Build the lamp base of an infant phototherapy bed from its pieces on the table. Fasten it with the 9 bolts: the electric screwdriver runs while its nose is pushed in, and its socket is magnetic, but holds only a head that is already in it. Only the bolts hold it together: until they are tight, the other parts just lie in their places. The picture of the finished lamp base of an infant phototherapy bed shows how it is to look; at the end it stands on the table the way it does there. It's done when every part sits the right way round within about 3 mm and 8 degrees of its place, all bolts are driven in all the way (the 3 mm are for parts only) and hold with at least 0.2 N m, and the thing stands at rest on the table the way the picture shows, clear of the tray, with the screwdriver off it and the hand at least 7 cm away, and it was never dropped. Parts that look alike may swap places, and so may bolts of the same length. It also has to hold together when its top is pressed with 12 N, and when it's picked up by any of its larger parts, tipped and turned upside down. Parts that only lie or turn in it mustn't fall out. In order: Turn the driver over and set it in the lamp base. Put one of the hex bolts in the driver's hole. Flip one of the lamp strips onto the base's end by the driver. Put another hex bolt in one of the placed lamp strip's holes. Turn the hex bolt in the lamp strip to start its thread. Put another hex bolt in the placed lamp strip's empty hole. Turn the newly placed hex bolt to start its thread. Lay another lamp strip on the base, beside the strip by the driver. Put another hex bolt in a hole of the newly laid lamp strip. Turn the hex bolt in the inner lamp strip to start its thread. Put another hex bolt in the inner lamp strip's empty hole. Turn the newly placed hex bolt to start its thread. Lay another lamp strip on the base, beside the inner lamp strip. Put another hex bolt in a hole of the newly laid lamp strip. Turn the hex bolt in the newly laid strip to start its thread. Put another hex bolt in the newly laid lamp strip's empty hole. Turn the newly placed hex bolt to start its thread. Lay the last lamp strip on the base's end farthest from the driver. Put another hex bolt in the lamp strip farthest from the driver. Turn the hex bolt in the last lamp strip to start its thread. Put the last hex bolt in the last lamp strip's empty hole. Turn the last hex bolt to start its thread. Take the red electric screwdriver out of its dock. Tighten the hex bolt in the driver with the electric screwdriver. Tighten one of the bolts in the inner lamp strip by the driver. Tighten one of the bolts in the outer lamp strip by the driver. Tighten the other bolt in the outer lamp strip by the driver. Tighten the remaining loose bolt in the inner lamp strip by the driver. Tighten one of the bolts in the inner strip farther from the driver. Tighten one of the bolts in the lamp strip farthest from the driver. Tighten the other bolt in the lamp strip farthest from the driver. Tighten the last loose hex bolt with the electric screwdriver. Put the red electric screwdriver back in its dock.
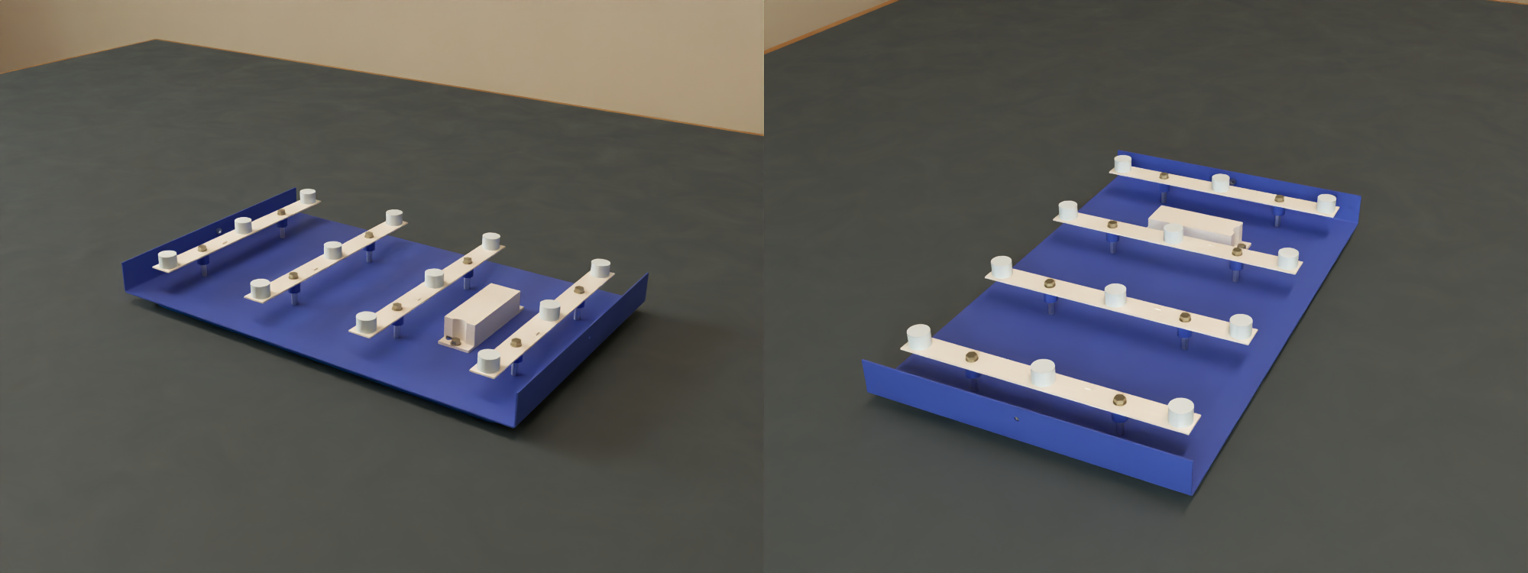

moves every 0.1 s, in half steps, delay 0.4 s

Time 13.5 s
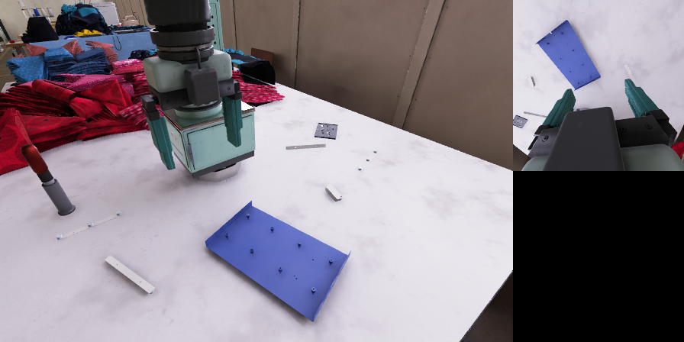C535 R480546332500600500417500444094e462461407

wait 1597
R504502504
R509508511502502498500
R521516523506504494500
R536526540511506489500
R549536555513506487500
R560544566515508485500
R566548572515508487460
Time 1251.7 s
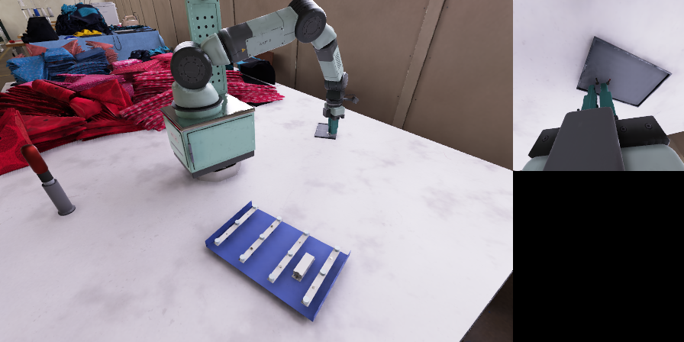C535 R585633514509600503474500596010e537516473

hold
hold
hold
hold
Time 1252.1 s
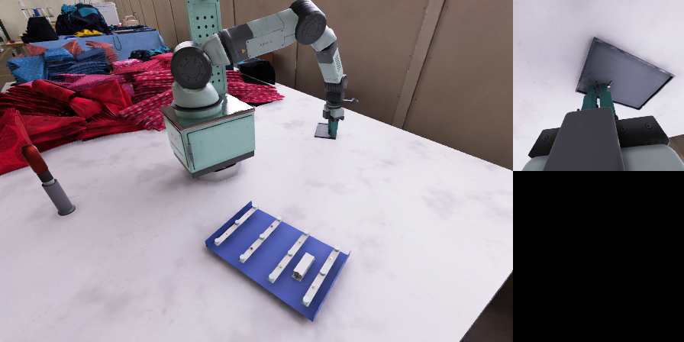C535 R585634514509600503473500596010e538518473

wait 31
R500500500500500500497
hold
R500500500500500500497
R500500500500500500497
hold
hold
hold
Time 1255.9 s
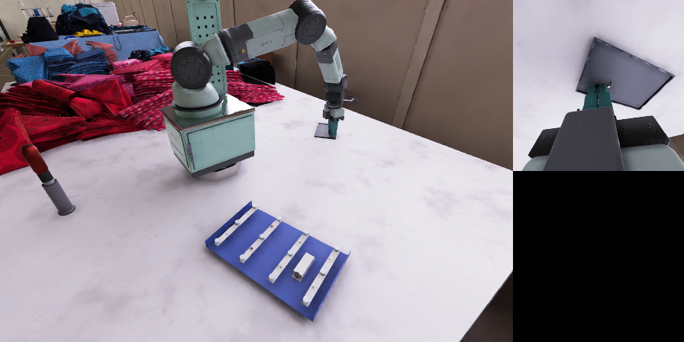C535 R585634514509600503473500596007e538518473

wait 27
R500496500
R500490500
R500478498
R500468494
R499460480504502498500
R499458460506504498500
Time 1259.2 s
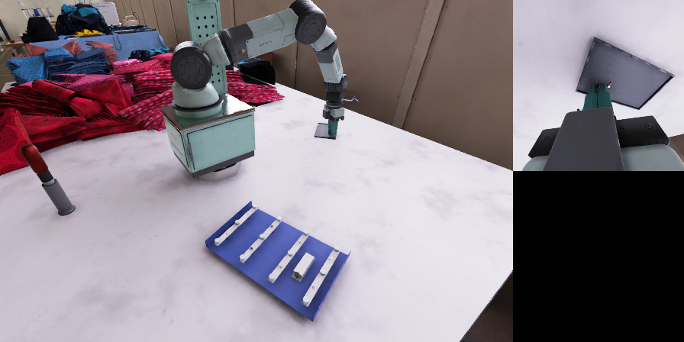C535 R585634514509600503473500596006e537518473

R500466434510506497500
R501476416514508495500
R498484402516508495500
R494488399516508495500
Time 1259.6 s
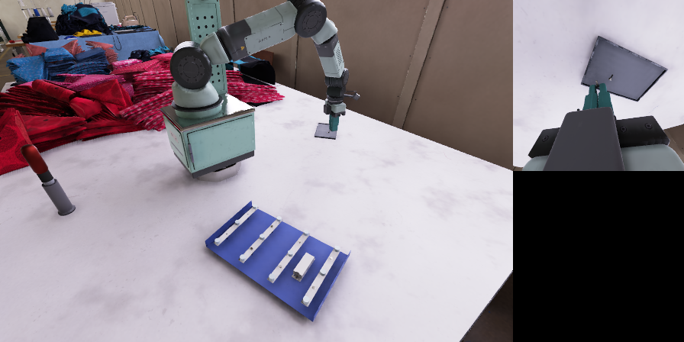C535 R585626509510599505475498597006e536510468

R486486399514510495500
R480484399514510495500
R476482396514510497500
R473484392512510497500e464478396
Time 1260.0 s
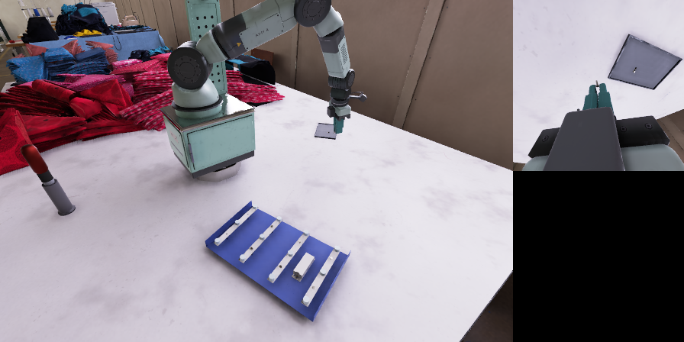C535 R584622493514598513479490597006e535503454

R468488398510510497500
R464492396510510497500
R460492399508510493500
R458494401507510486500
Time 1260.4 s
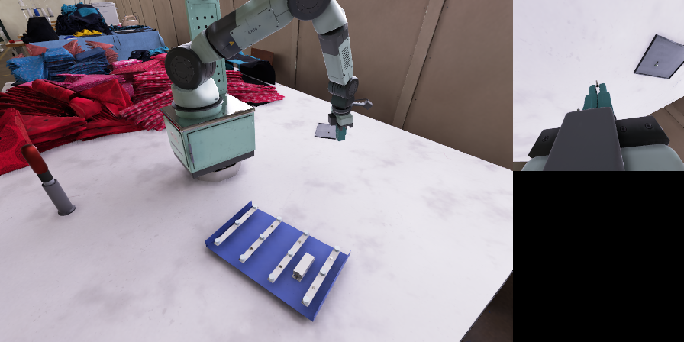C535 R580618470519596523486479597006e529497429

R458494405505512478500
R456494405504514474500
R451494411502514472500e462476474
R447494411500514472500
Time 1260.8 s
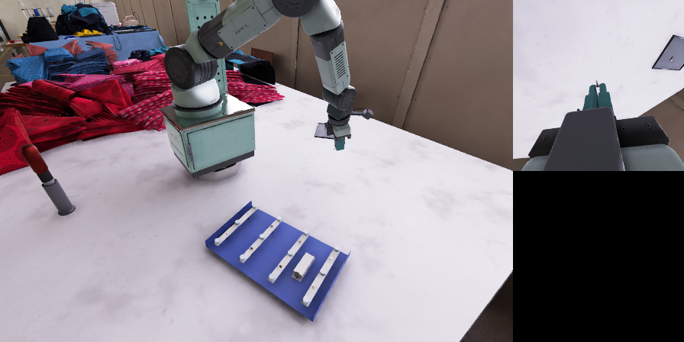C535 R573617451524593527491475596006e522494414

R442494408500514470500
R436494410500514470500
R431498414500514470500e450518431
R431498420498514472500
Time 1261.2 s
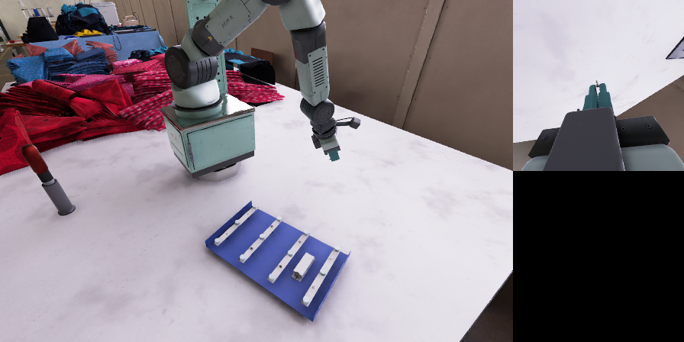C535 R564616432543586526496473596006e513489406

R427498421498512472500
R425498425496510472500
R419502423494510472500
R416504427492508471500
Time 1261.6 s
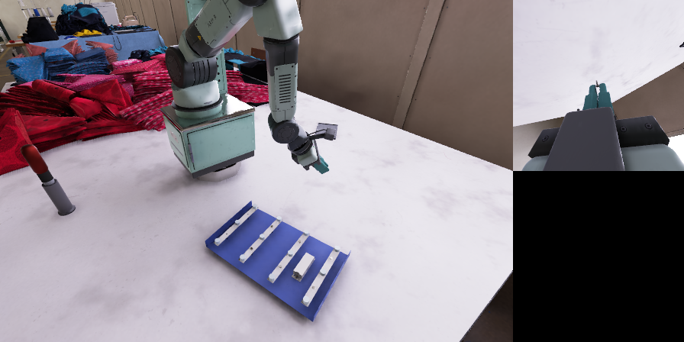C535 R550615414563575520500474597006e504490395

R416504431490508473500
R418502435490508475500
R416502437490508475500
R412502438488508475500
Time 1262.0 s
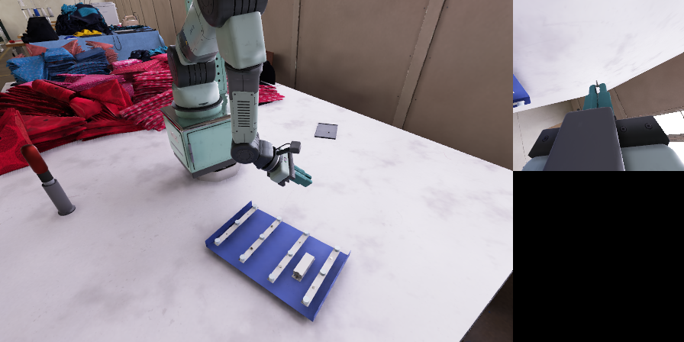C535 R532614396580559512502478598006e486499376

R406502440487508477500
R407502444487508477500
R407504448487508477500
R405506450487508479500
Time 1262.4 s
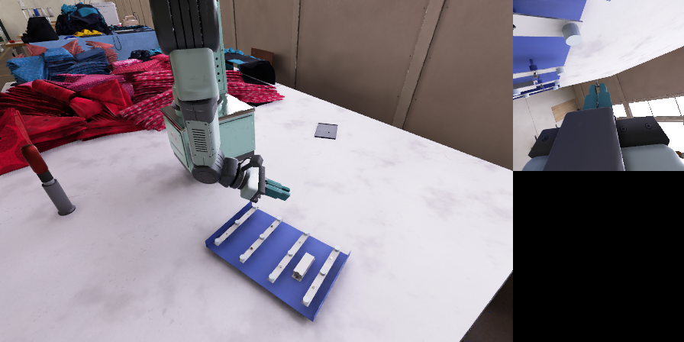C535 R517615385588547504504484599006e473506368

R405510452487508481500
R413514456487508483500
R426520465489508485500
R449522477493506490500
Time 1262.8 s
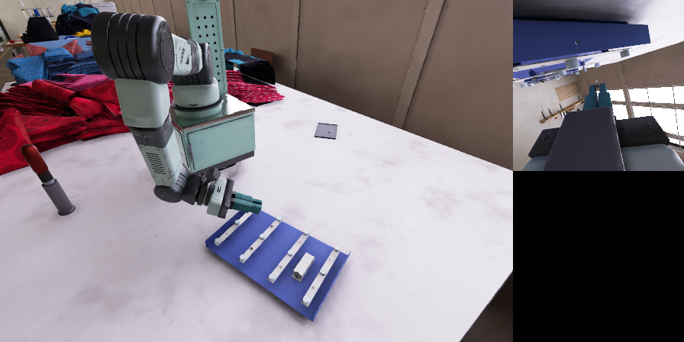C535 R498615373595532495508492599006e453515362

R473524486
R488520495
R498514500
hold
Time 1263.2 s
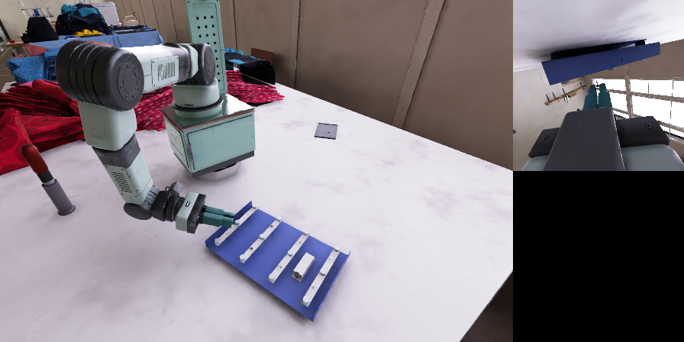C535 R481618365597520488512499599006e436525361

hold
R500500500500500498500
hold
hold
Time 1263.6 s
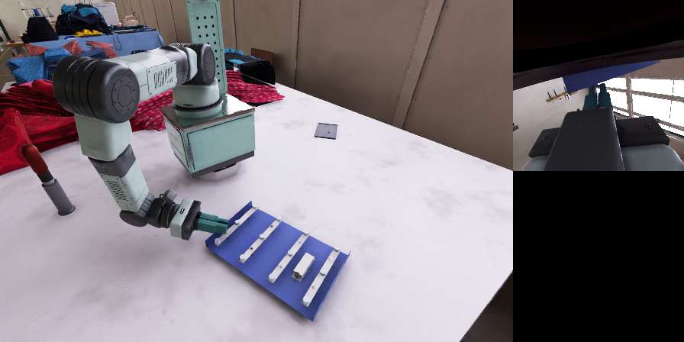C535 R479622364597519487513500599006e432531361

hold
hold
hold
hold
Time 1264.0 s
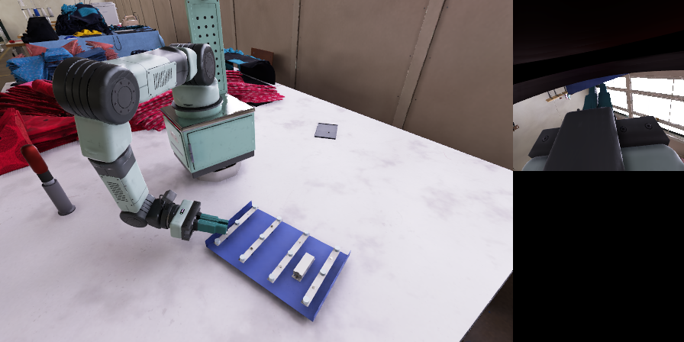C535 R479622364598518487513500599006e432531361

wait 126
R500502500
hold
hold
hold
hold
hold
hold
hold
hold
hold
hold
hold
hold
hold
hold
hold
hold
hold
hold
hold
hold
hold
hold
hold
hold
hold
hold
hold
hold
hold
hold
hold
hold
hold
hold
hold
hold
hold
hold
hold
hold
R498500498
hold
hold
hold
hold
hold
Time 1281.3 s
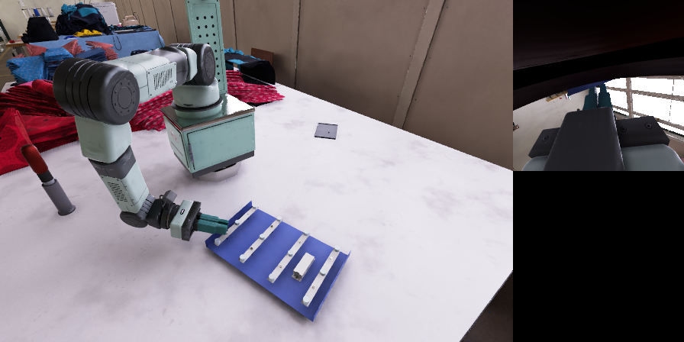C535 R478622364598518487513500599006e432532361

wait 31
R500502500
R500504500
R500506500
R500506500
hold
R500502500
R500502500
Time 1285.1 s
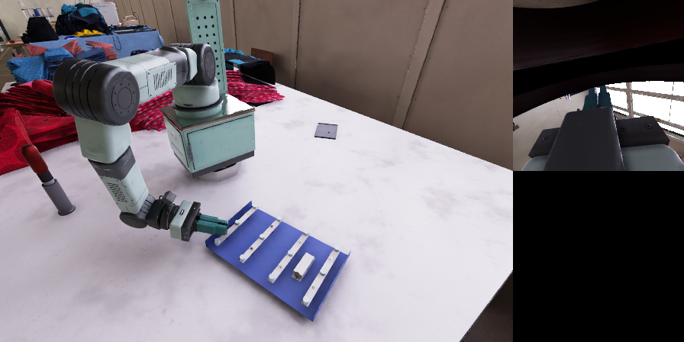C535 R478623364598518487513500599006e432532361

R500502502
R500502502
hold
hold
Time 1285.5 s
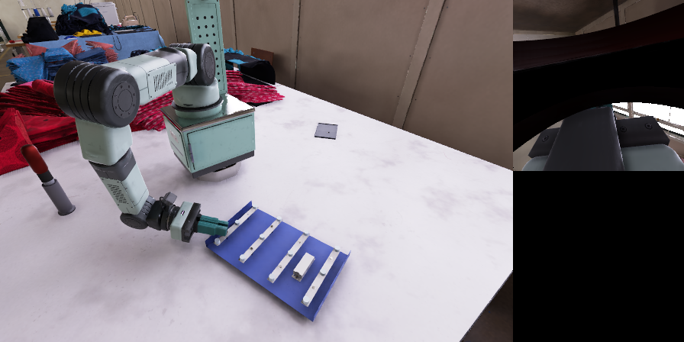C535 R478624364598518487513500599006e432533361

hold
hold
Re465494510
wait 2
R502500500
